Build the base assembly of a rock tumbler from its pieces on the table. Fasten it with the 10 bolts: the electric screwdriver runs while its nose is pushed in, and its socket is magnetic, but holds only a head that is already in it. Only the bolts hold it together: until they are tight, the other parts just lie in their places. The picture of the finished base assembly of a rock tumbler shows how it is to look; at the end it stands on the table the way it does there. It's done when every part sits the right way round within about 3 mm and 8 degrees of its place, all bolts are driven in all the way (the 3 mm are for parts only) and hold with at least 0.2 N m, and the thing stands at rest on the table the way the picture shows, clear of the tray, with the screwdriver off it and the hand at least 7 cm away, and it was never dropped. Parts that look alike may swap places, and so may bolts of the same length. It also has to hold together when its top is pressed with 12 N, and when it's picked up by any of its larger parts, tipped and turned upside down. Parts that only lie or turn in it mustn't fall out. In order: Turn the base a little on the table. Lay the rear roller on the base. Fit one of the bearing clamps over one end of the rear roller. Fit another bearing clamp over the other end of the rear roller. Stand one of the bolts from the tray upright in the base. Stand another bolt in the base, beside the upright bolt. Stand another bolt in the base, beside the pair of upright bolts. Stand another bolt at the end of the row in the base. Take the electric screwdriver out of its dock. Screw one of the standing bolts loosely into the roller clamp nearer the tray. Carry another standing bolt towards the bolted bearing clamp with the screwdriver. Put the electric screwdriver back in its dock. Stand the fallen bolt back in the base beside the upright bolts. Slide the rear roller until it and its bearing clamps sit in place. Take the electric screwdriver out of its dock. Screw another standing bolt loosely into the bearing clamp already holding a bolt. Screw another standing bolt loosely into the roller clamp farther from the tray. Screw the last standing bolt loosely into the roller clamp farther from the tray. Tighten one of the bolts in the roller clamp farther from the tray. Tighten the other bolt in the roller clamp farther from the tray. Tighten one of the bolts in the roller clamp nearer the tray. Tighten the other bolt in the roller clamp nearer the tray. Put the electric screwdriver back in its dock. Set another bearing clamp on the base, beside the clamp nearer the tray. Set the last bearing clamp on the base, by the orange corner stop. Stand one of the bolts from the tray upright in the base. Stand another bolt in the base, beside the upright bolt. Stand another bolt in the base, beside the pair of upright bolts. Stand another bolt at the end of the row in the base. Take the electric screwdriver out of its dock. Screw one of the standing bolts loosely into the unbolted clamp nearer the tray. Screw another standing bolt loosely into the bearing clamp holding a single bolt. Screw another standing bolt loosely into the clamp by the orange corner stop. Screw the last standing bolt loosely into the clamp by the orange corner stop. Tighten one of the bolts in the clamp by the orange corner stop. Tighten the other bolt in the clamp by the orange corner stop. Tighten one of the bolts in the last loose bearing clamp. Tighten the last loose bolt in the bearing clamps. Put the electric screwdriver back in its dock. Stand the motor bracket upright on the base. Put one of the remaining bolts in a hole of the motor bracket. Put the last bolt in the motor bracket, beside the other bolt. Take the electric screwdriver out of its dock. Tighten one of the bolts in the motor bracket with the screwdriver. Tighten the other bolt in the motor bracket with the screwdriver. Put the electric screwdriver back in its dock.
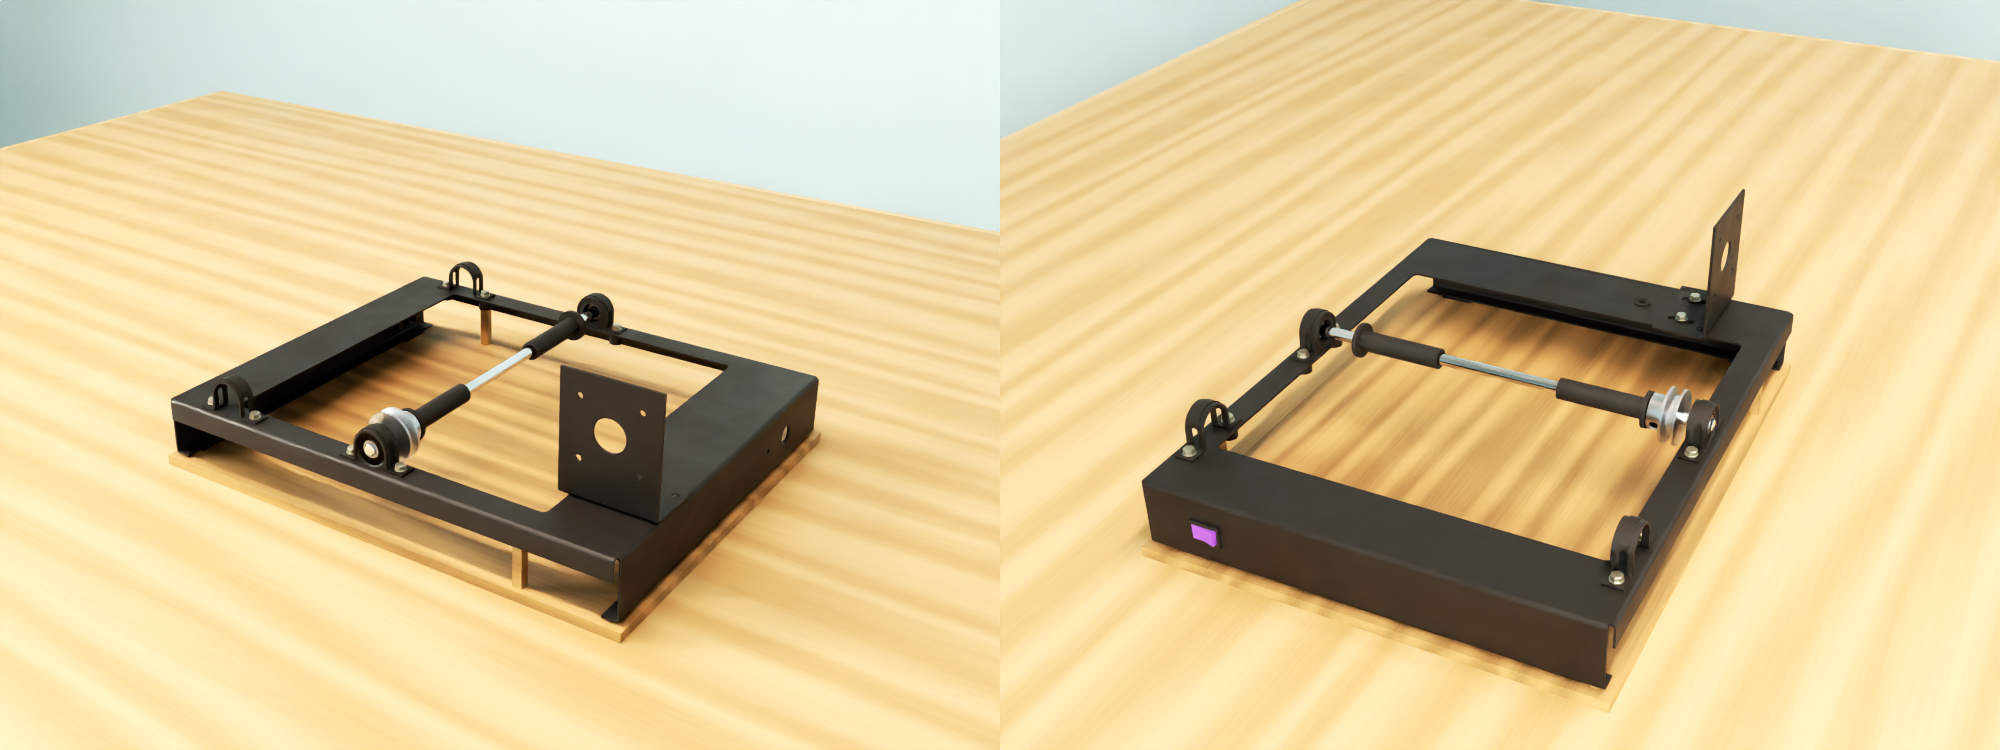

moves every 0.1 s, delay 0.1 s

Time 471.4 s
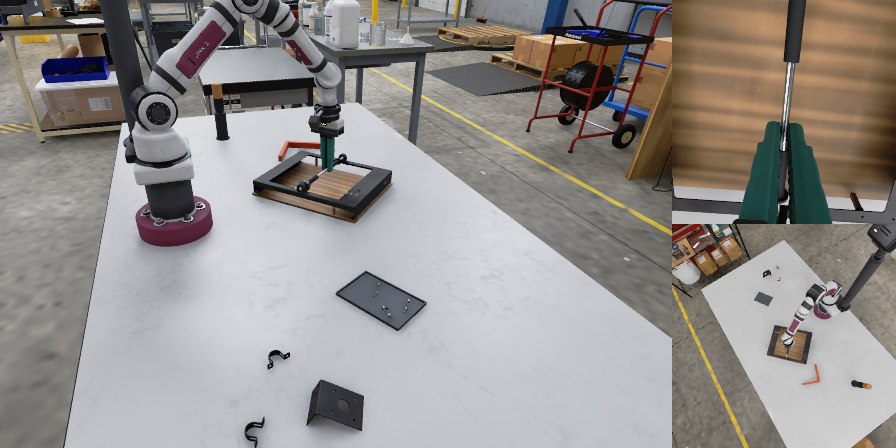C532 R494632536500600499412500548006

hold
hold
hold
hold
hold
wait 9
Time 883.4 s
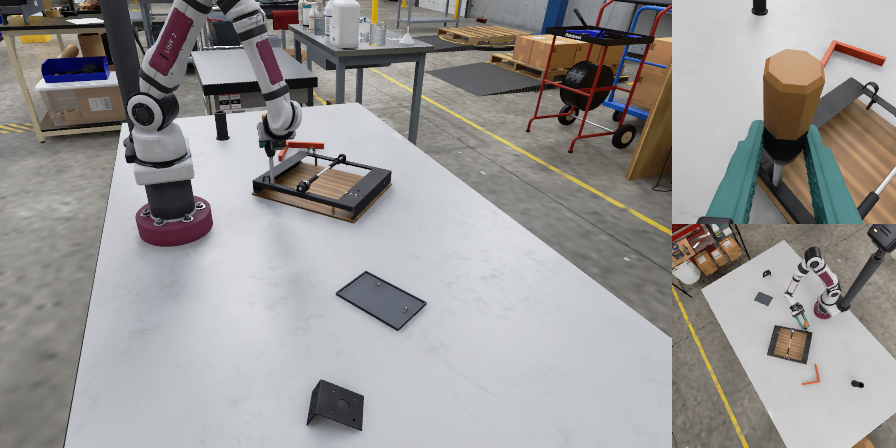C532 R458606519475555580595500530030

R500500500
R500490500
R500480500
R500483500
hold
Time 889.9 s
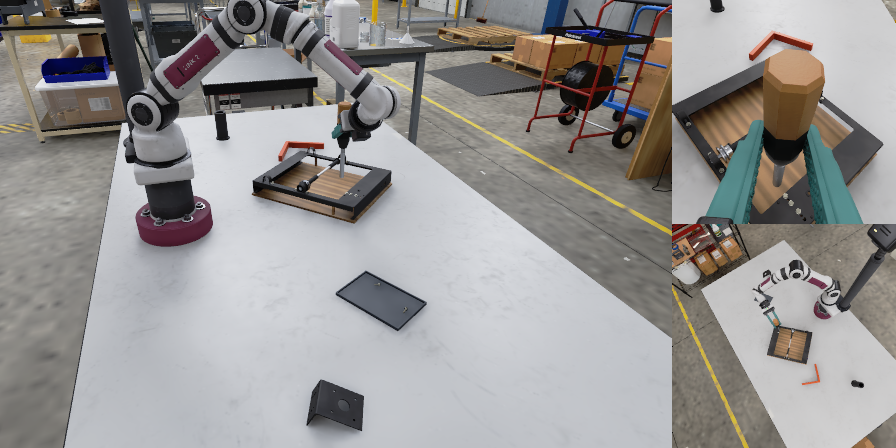C532 R505595505474554580595501530030

R518504496
R511502498
hold
hold
hold
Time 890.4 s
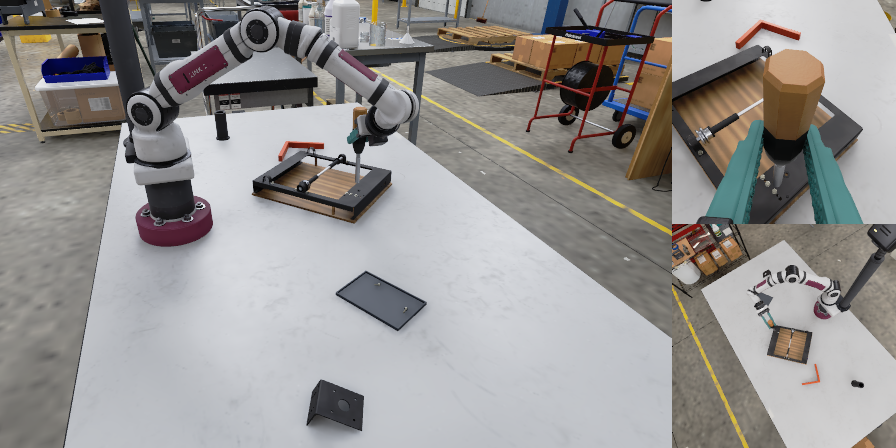C532 R513597504475555580596500529030

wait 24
R500503499
R500509499
R500512499
R500512499
R500510499
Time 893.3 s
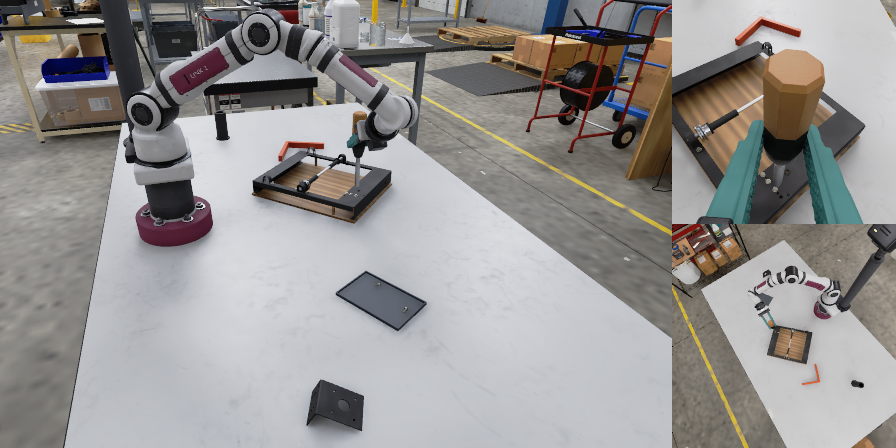C532 R513600504475555580596500529030

R499508500
R500506500
R500505499
hold
hold
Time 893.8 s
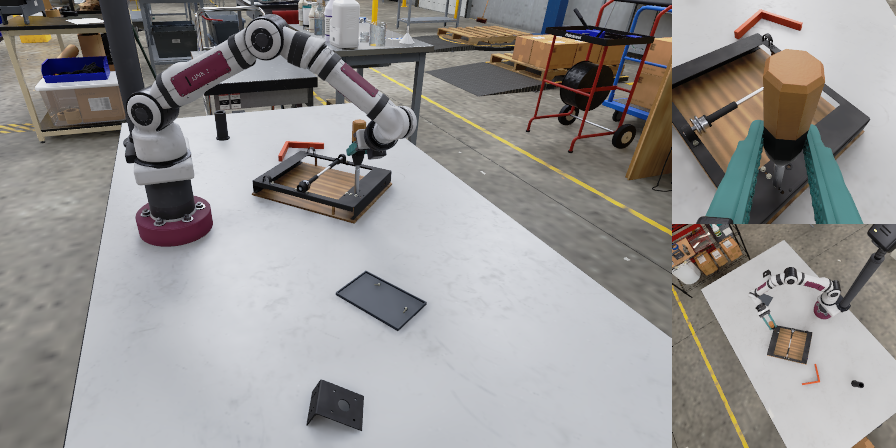C532 R512604503476555580596500529030

hold
R500500500
hold
hold
R500499500
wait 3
R500500500
hold
R500501500
hold
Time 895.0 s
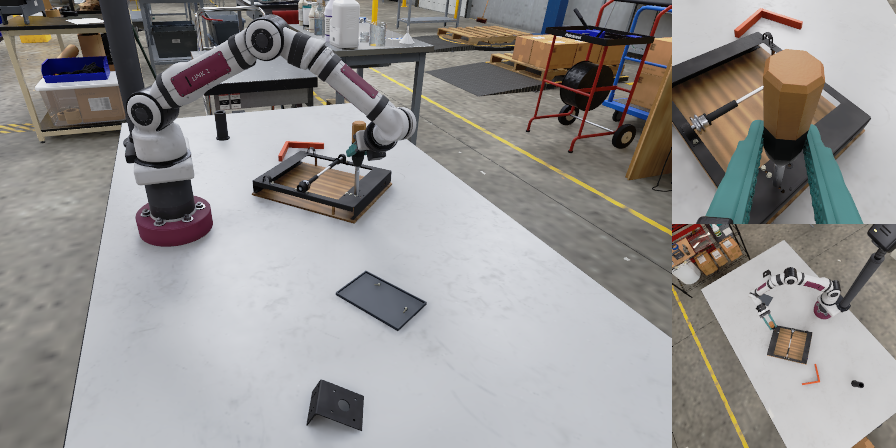C532 R512605503476555580596500529030

hold
R500500500
R500501500
hold
R500501500
hold
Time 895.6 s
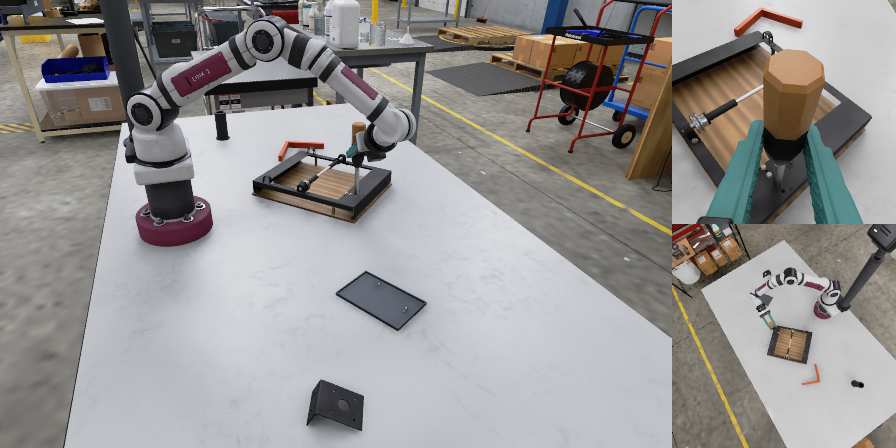C532 R512606503476555580596500529030

R500501501
hold
R499501500
R499501499
hold
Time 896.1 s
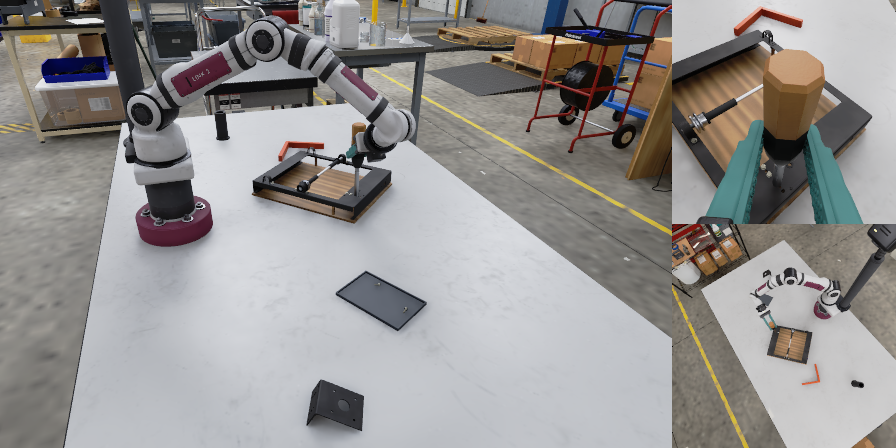C532 R512606503476555580596500529030

R500500499
hold
hold
R500501500
R500501501
R500500501
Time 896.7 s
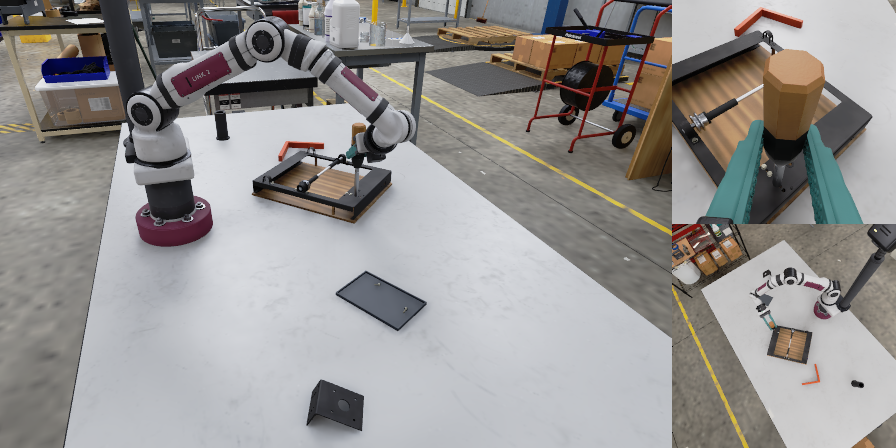C532 R512606503476555580596500529030

hold
hold
hold
hold
hold
hold
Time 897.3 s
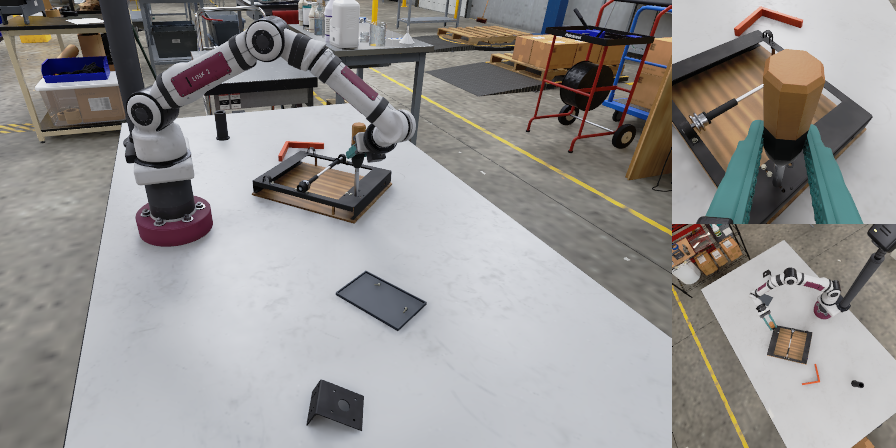C532 R512606503476555580596500529030

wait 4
R500499500
R500497500
R500495500
R500493500
R500490500
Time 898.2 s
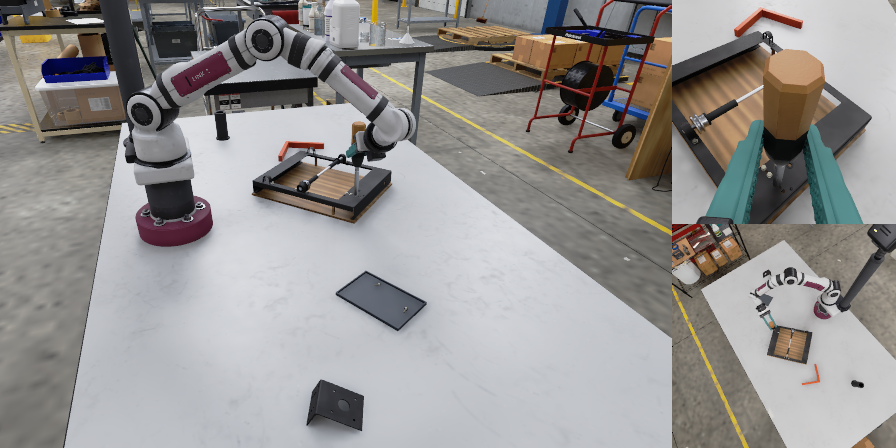C532 R512605503476555580596500529030

R500487500
R500483500
R500480500
R500484500
hold
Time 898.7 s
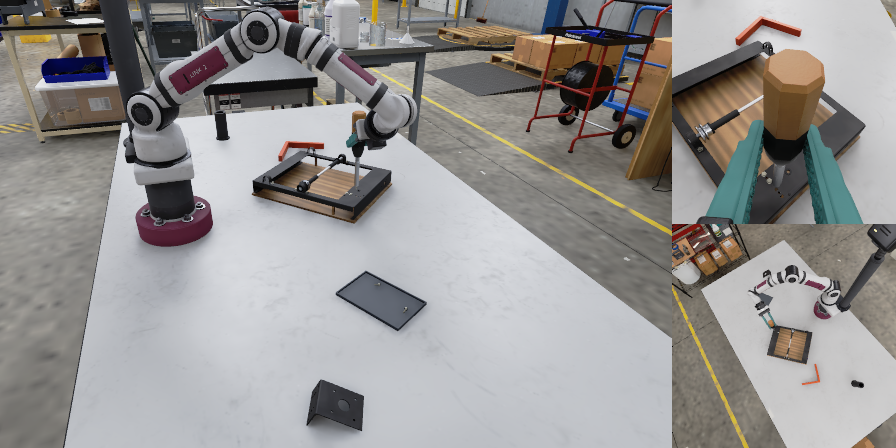C532 R512599503476555580596500529030

hold
hold
hold
hold
hold
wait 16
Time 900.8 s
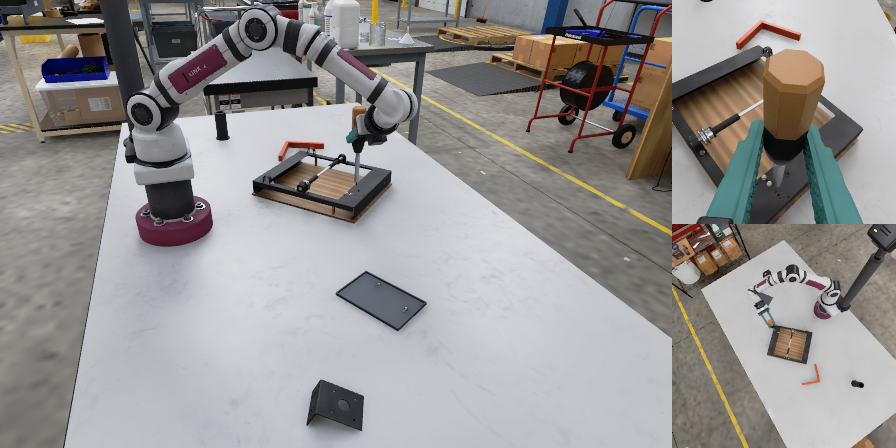C532 R512596503476555580596500529030

hold
hold
hold
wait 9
R500499500500499500500
R493497502498494498500
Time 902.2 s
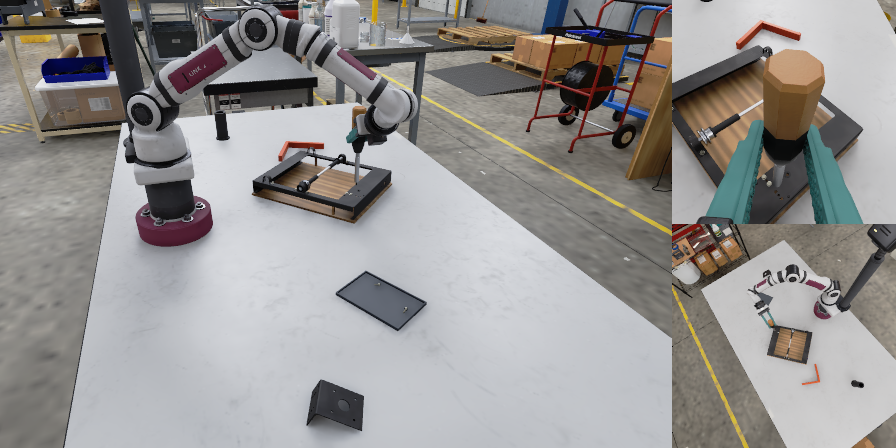C532 R512596503476555580596500529030

R483494505497488496500
R478494507496484495500
R478495507496483495500
R477496506496482495500
R477496506497482496500
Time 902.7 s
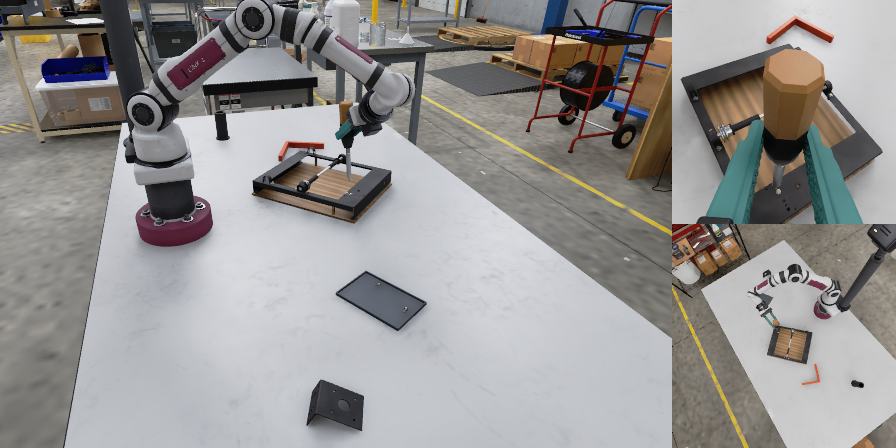C532 R504594506464561570587496548030

R477497506497482496500
R478498506498481497500
R478499505498481498500
R478499505498481498500
R478499505498482498500
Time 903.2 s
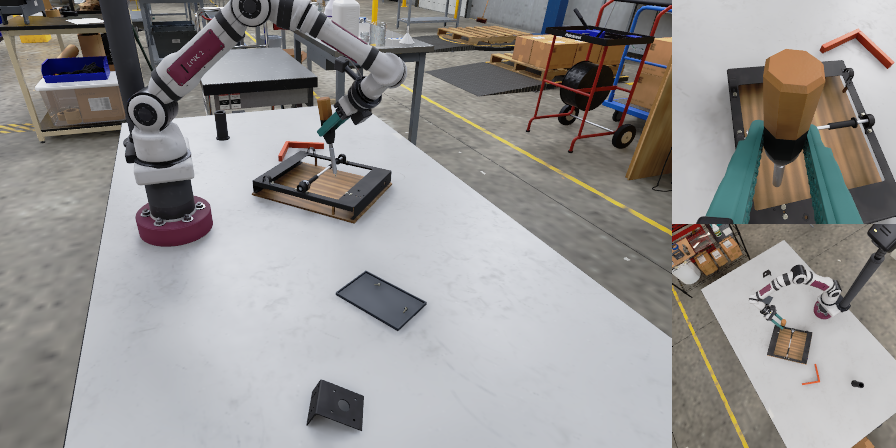C532 R492593509448568552567493574030

R479499505498482499500
R479500505498481499500
R479501505498481500500
R480501505499481500500
R481501505499481500500
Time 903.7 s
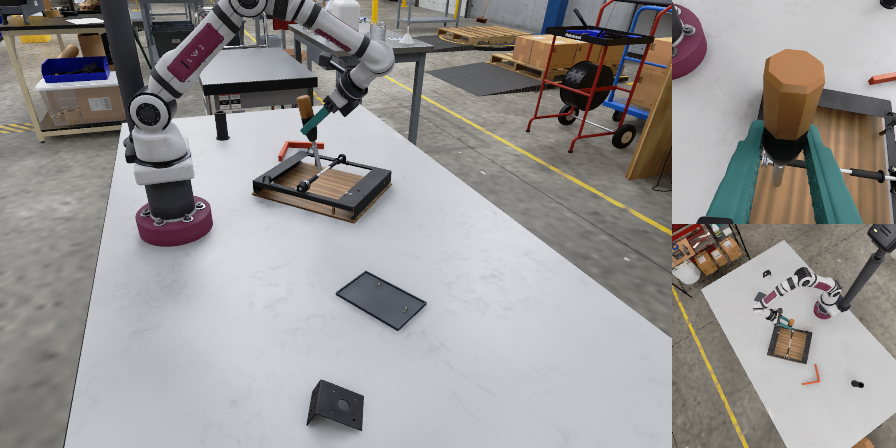C532 R482593511438571533541494591030

R481501504499482501500
R482501504498482502500
R482500504498482502500
R482500505499482502500
R483501504499482502500
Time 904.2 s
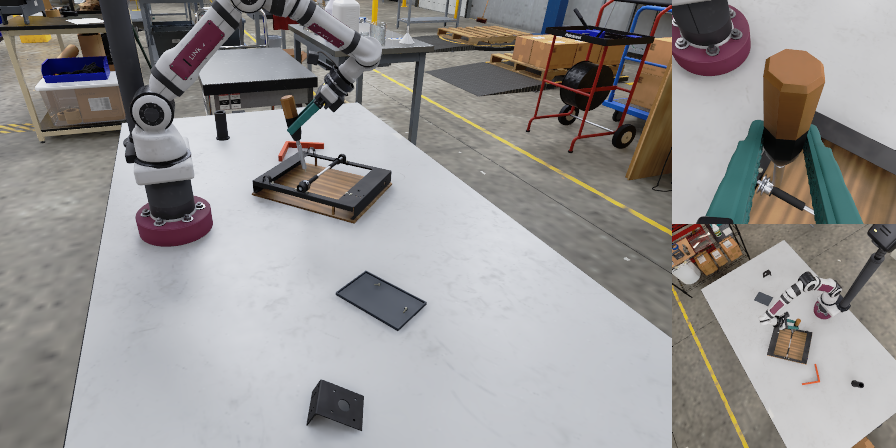C532 R471594514430571505505498600030

R483501504499482503500
R483501503498482503500
R484502502498482503500
R485502503498482504500
R485503505498482504500
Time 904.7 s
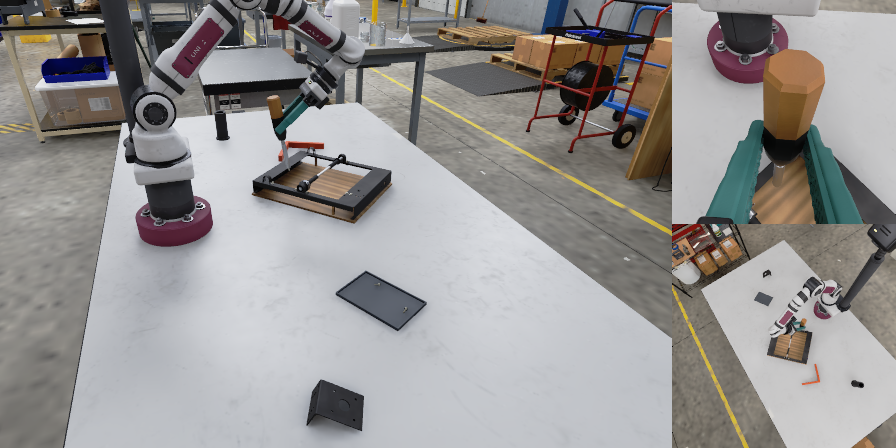C532 R462595515429567479471500596030

R485503505498483504500
R486502505498483504500
R487502505497484504500
R487504504497484504500
R487504503497485505500
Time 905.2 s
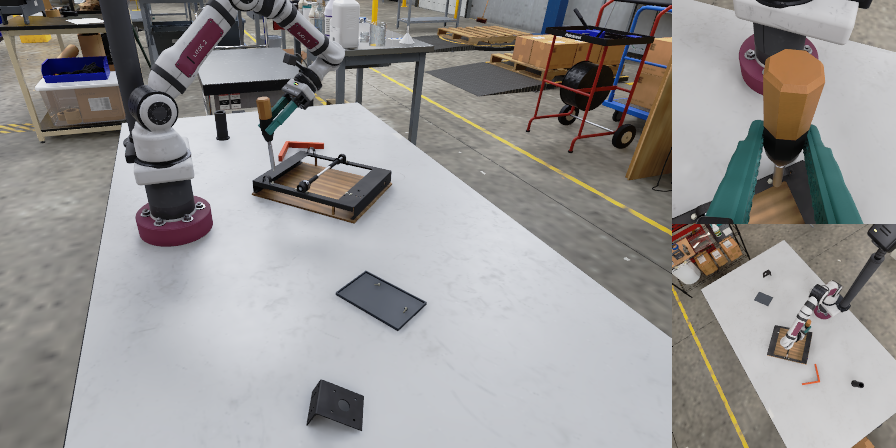C532 R454597518436561454442501582030

R488503503497486505500
R492501502498491503500
R497500501500496501500
hold
hold
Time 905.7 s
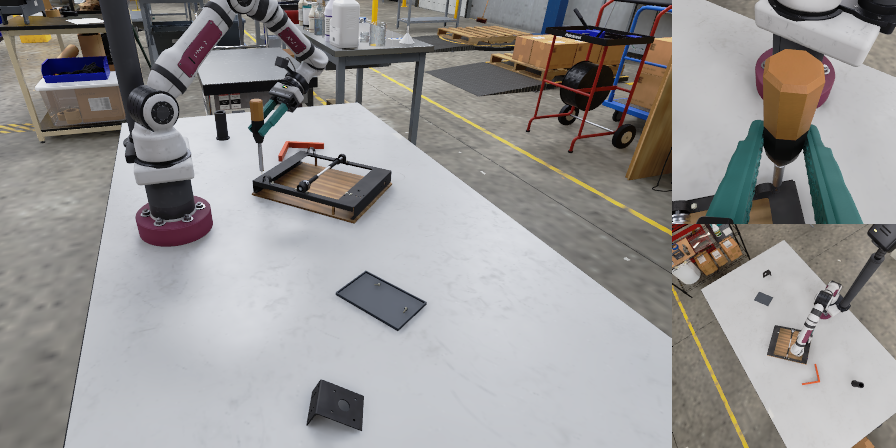C532 R449598519443555439427500568030

hold
hold
hold
hold
hold
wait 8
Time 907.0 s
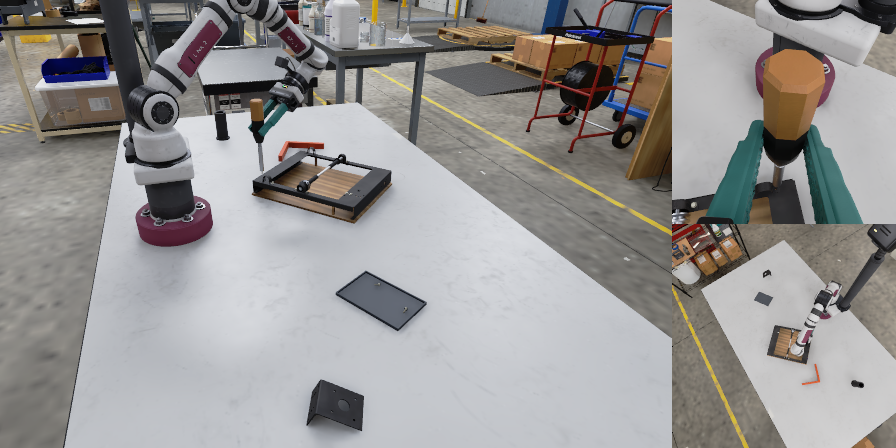C532 R449598519443556439427500568030

hold
hold
hold
hold
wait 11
R500500500
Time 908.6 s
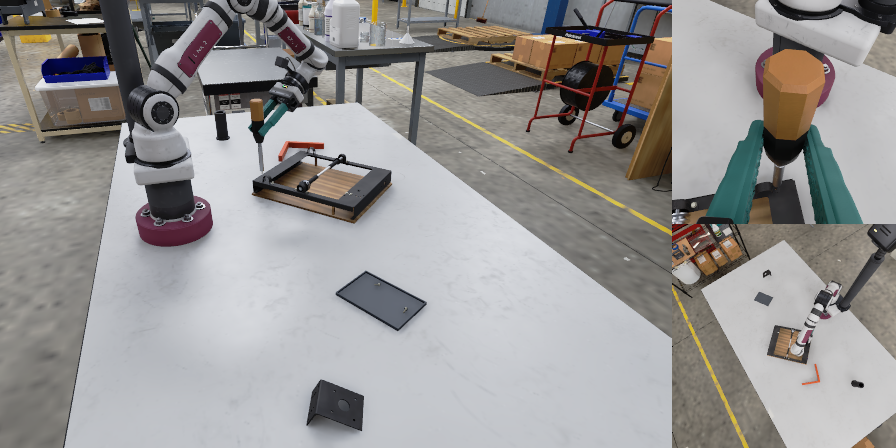C532 R449598519443556439427500568030

R500503500
R500507500
R499507499
R499506499
R500504500
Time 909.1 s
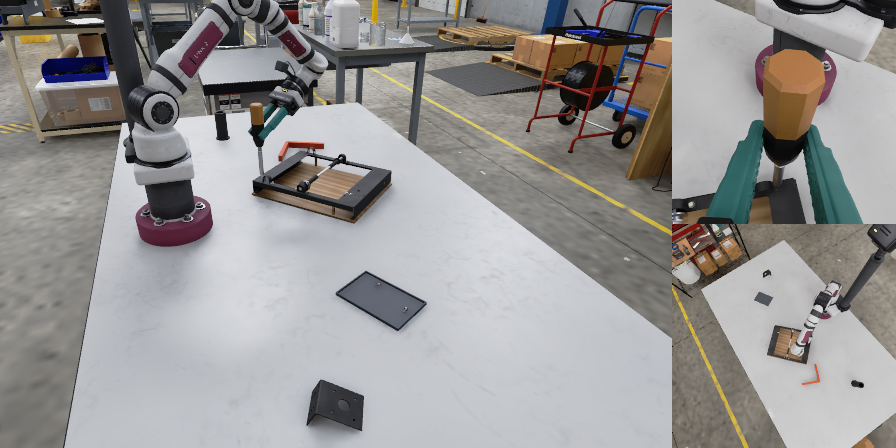C532 R449601518443555439427500568030

R500503500
hold
hold
hold
hold
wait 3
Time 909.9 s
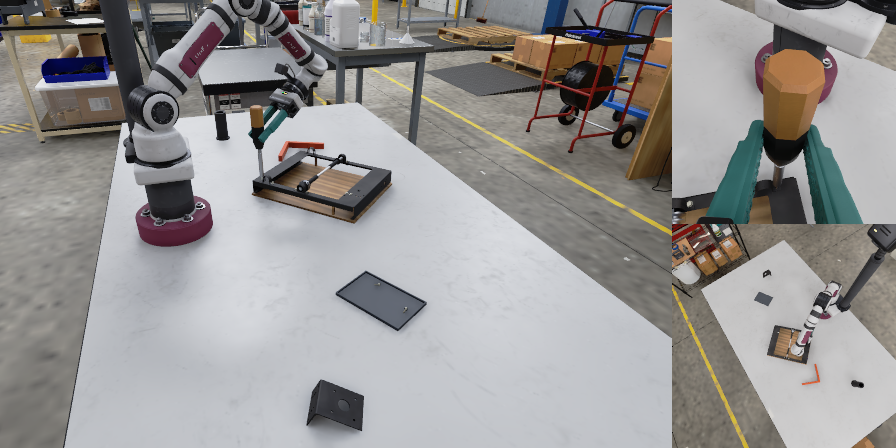C532 R449602518443556439427500568030

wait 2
R500500501
R500501501
R500502501
R500502500
R500501500
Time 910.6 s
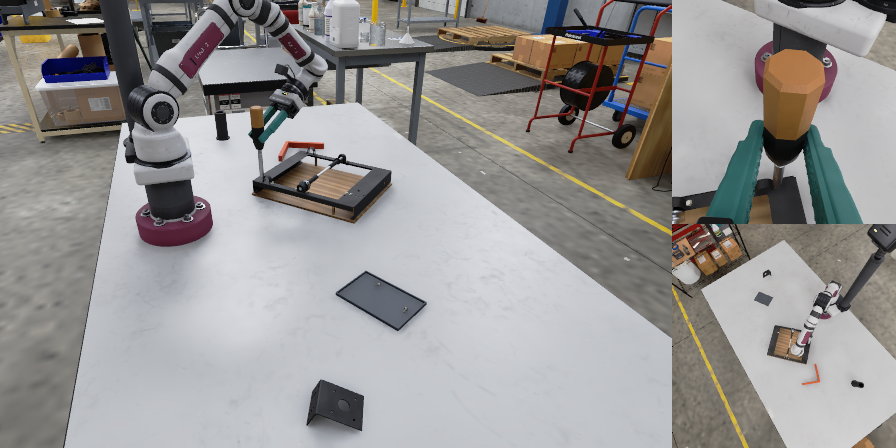C532 R449603519443556439427500568030

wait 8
R500500500
hold
R500500500
hold
R500501500
hold
hold
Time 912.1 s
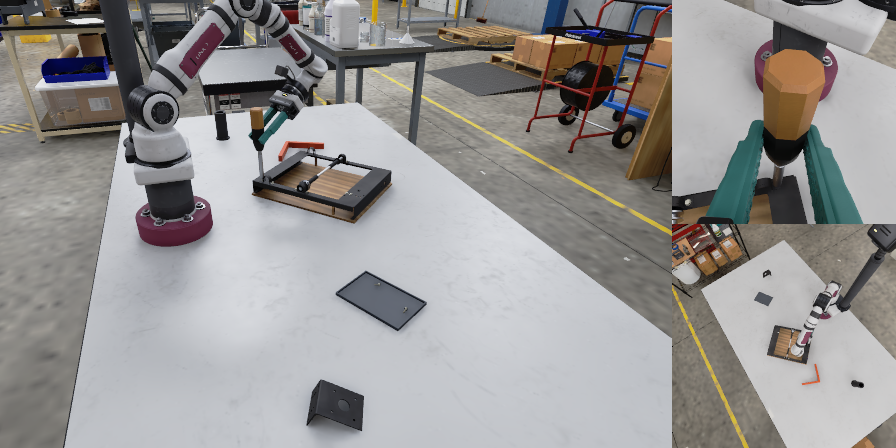C532 R449604519443556439427500568030

R500500500
hold
R501501500
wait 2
R500500500
hold
R499500499
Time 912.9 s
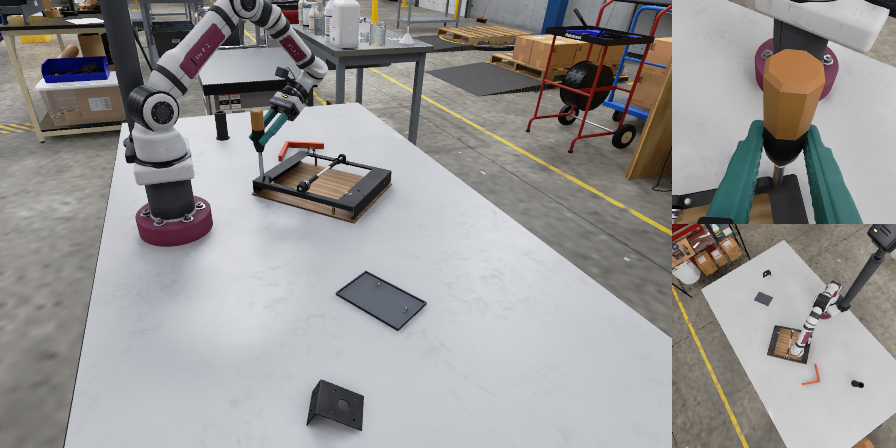C532 R449604519443556439427500568030

R499500500
R499500501
R500501501
R500501501
R501501501
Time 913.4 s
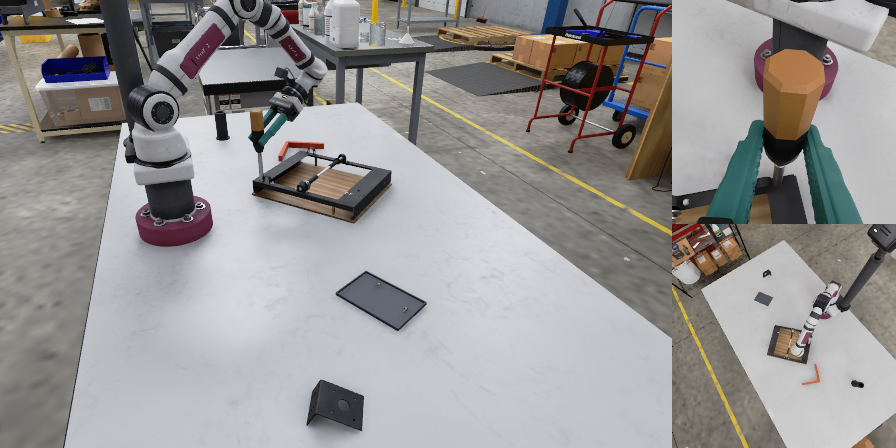C532 R449605519443555439427500568030

R501500501500500500500
R502500501
hold
R501500499
hold
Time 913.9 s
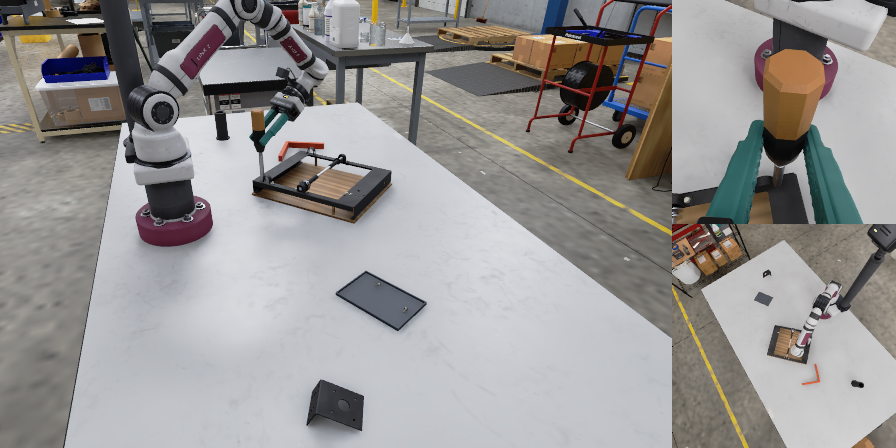C532 R449605519443555439427500568030

R500501499
R500500499
R500500498
hold
R499501500
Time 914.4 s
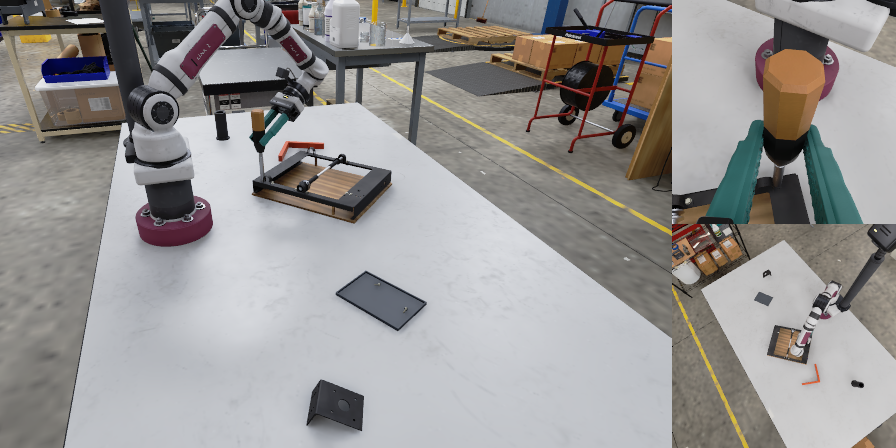C532 R449605518443555439427500568030

R499500501
hold
hold
R500500500
hold
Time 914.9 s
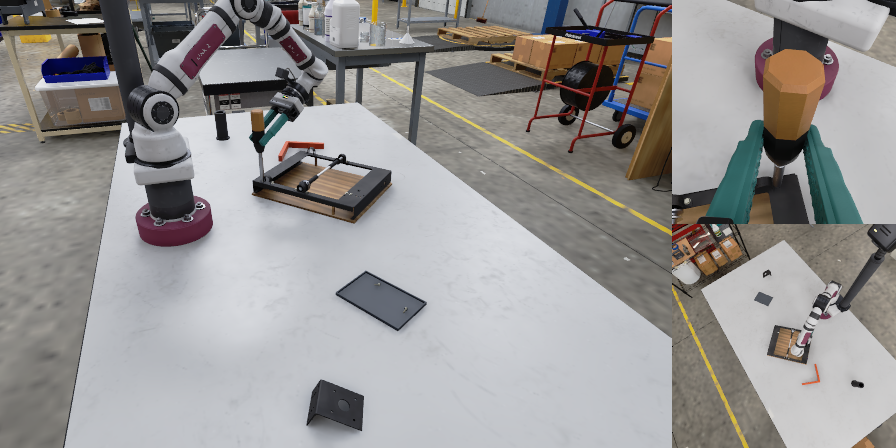C532 R449605519443555439427500568030

hold
hold
hold
hold
hold
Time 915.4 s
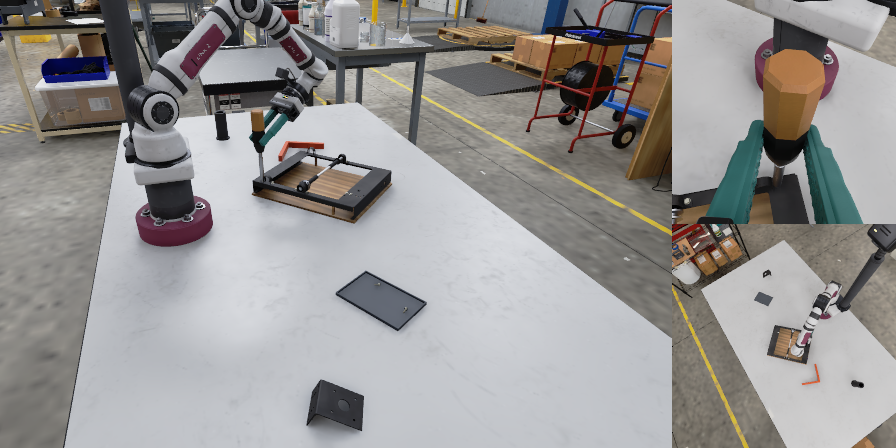C532 R449605519443555439427500568030

hold
hold
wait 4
R500501500
R500502500
R500504500
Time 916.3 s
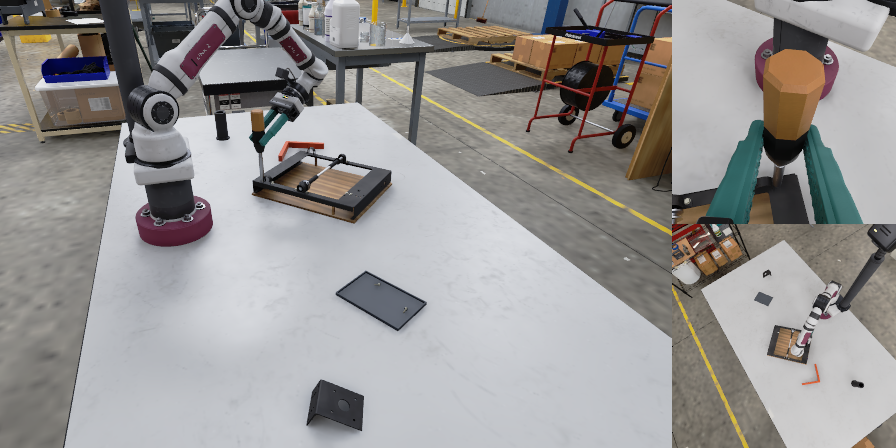C532 R449605519443555439427500568030

R500504500
R500503500
R500503500
hold
hold
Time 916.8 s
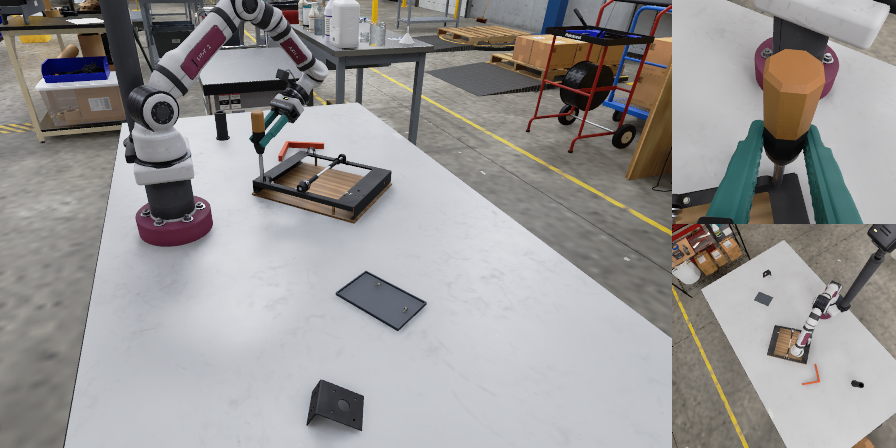C532 R449606519443555439427500568030

hold
hold
hold
hold
hold
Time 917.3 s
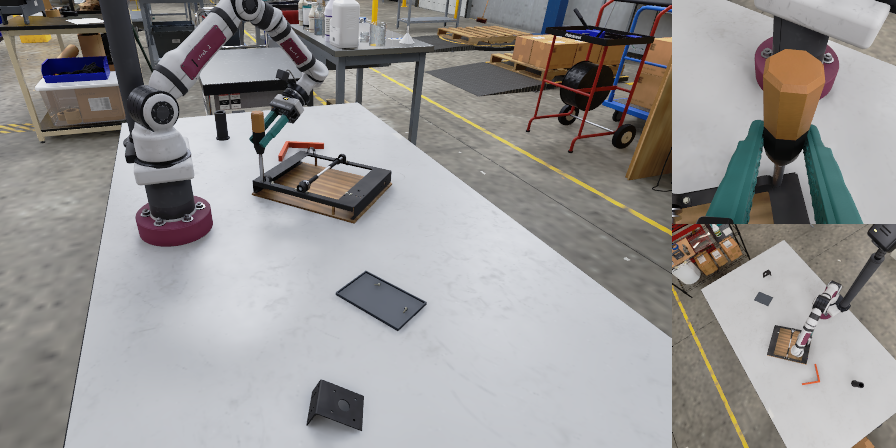C532 R449606519443555439427501568030

R500500499
R500489500
R500480500
R499484500
hold
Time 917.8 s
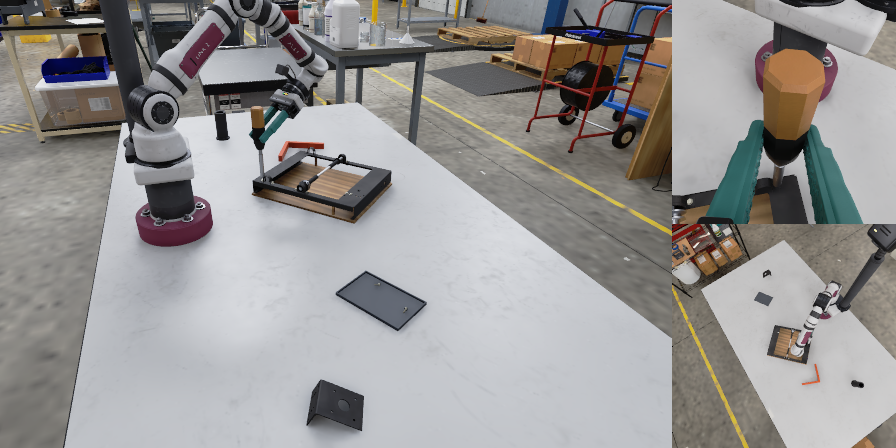C532 R449602519443556439427500568030

R500498500
hold
hold
R500500500
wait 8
R500494500
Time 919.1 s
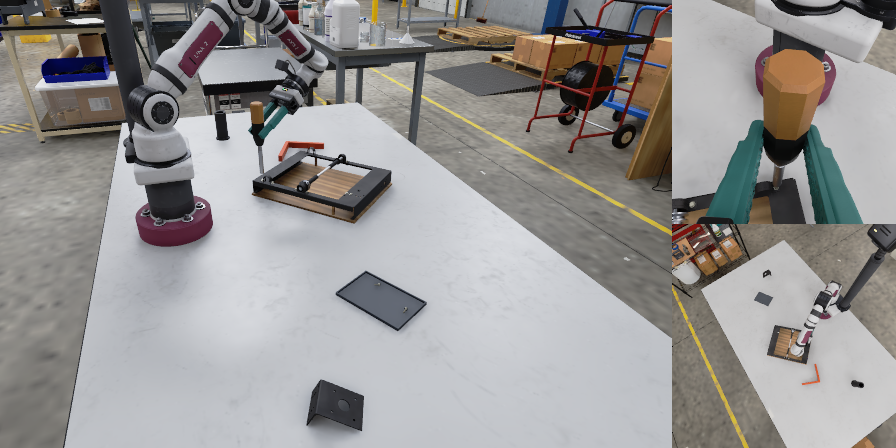C532 R449600519443555439427500568030

R500484500
R500481500
R500488500
hold
hold
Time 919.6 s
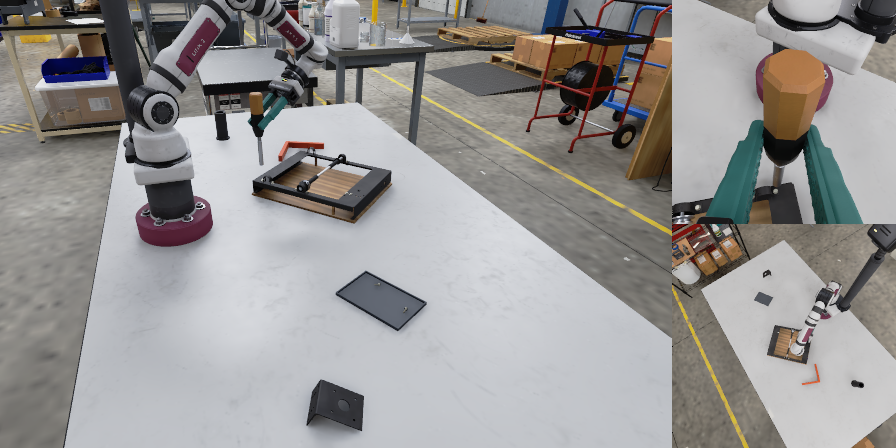C532 R449594519443556439427500568030

hold
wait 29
R507498498501497499500
R520495494504492496500
R530494491505489495500
R536495489505486495500
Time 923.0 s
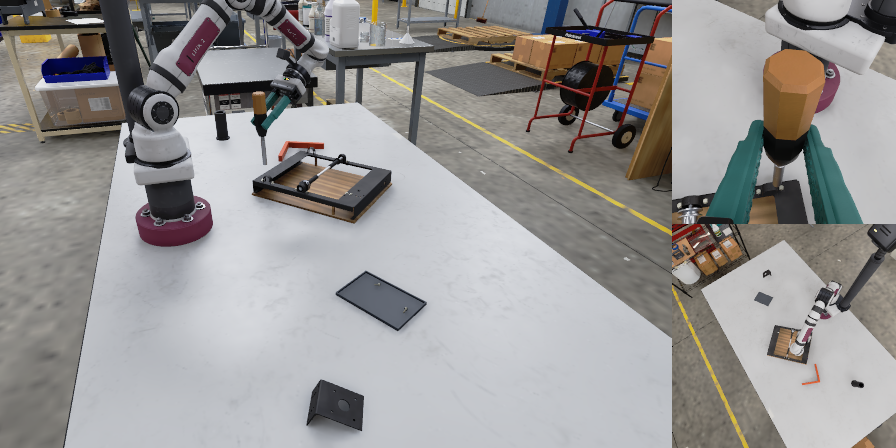C532 R453593518448558438424500565030

R539496488504485495500
R541497487503484495500
R543498487501483497500
R544499486499482498500
R544500487498482498500
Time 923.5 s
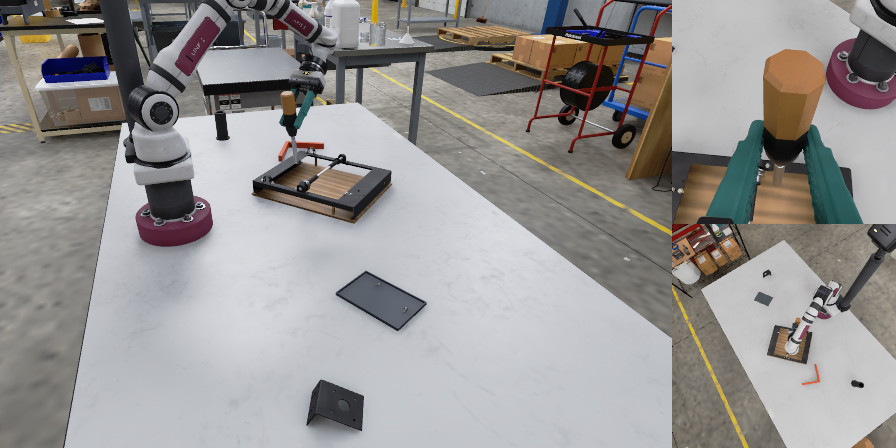C532 R474592512470566431409502542030

R545502488497483499500
R544504488496483500500
R542506488495484501500
R539507488494485502500
R534507488494487502500
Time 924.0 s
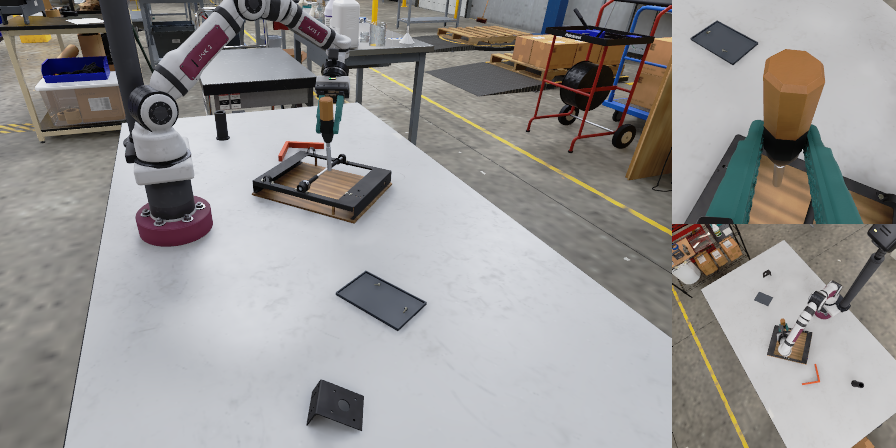C532 R496593505491562422401503514030

R528507490495489502500
R522505493496491501500
R514503496498494501500
R506501498
hold
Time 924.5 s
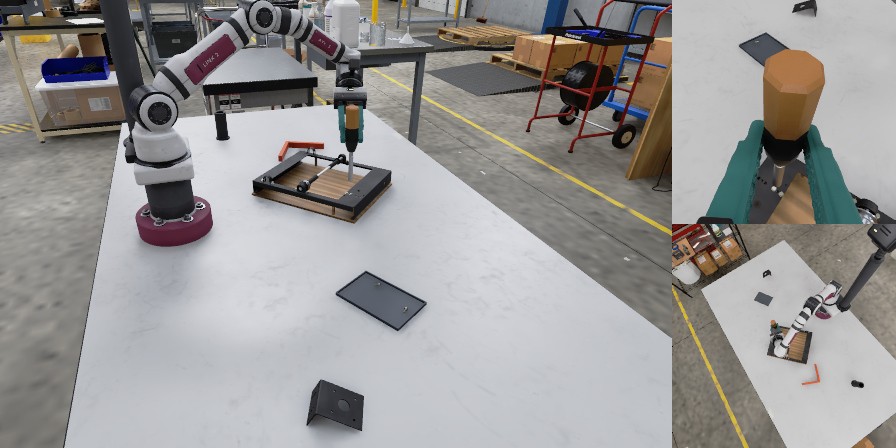C532 R510597501503555417400500496030

hold
hold
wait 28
R500502500
R500507500
R500511500
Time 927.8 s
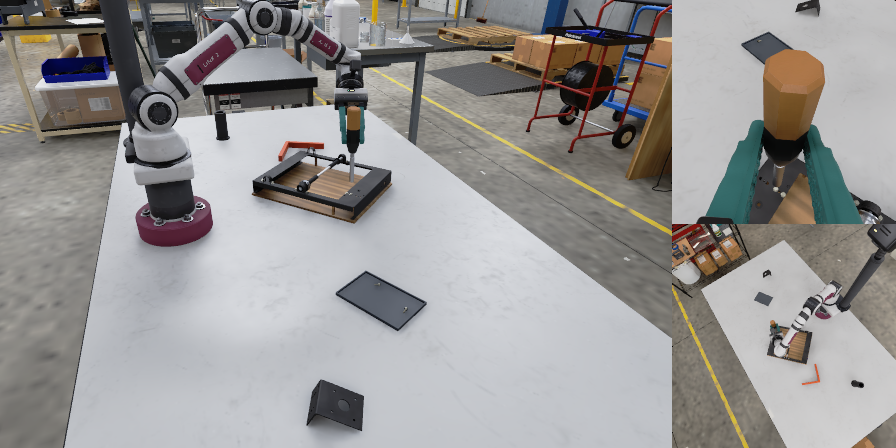C532 R510598500504555417400500496030

R500512500
R500511500
R500509500
R500507500
R500505500
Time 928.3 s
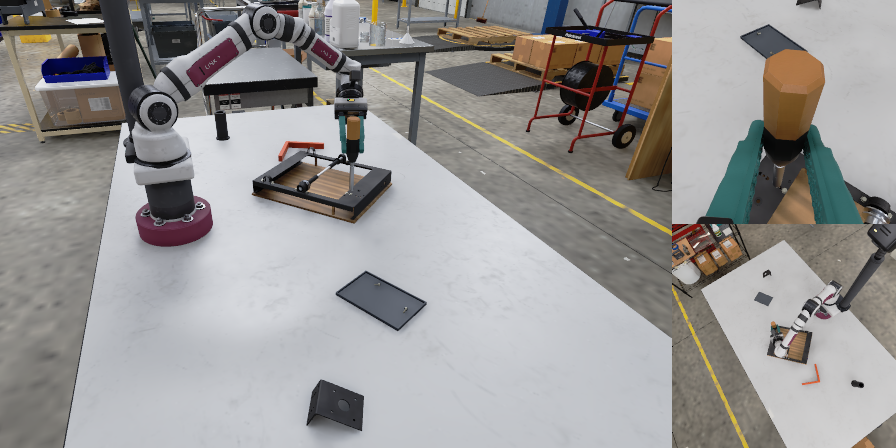C532 R510603500504555417400500496030

R500503500
hold
hold
hold
hold
R500500500
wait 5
R499500500
hold
